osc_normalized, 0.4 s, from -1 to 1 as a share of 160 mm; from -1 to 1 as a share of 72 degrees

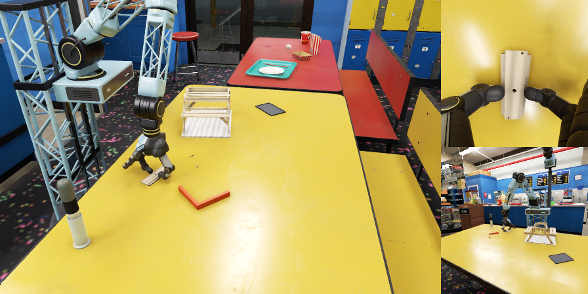R 429 -305 9, -4 2 -100, -92 39 4, 31, tips 0 -28 157, 30 123 158, 0 26 160, -30 125 157. Base. Camera 826 -1326 729, -12 86 -49, 99 14 -1

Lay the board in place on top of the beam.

[0.000, 0.000, 0.000, 0.000, 0.000, 0.000, 0.68, 0.000, 0.000, -0.001, 0.000, -0.021, 0.017, 0.000, -0.010, -0.002, 0.000, -0.030, 0.027, 0.000, 0.000, 0.000]
